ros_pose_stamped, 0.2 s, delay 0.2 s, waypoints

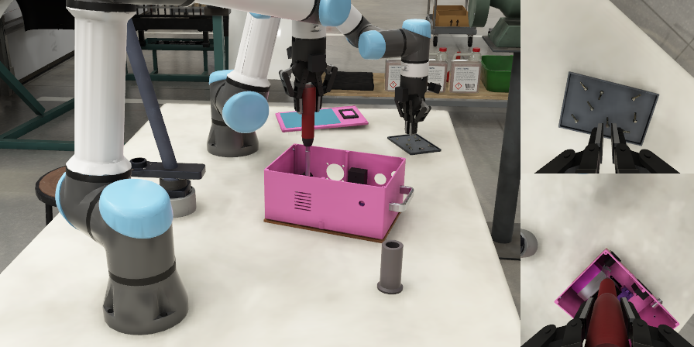R 305 75 247, 0 0 -100, 87 49 0, 37. L 567 493 61, 1 0 -100, 63 -78 1, 10. Camera 427 -1422 690, -14 91 -38, 99 15 -2
right_pose: {position: {x: 0.3053, y: 0.0750, z: 0.2466}, orientation: {x: -0.503, y: -0.864, z: 0.002, w: 0.002}}
right_gripper: {position: 0.0369}
left_pose: {position: {x: 0.5671, y: 0.4935, z: 0.0610}, orientation: {x: 0.943, y: 0.333, z: 0.004, w: 0.002}}
left_gripper: {position: 0.0100}

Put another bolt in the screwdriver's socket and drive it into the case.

right_pose: {position: {x: 0.3051, y: 0.0750, z: 0.2466}, orientation: {x: -0.503, y: -0.864, z: 0.002, w: 0.002}}
right_gripper: {position: 0.0273}
left_pose: {position: {x: 0.5662, y: 0.4939, z: 0.0602}, orientation: {x: 0.943, y: 0.333, z: 0.008, w: -0.001}}
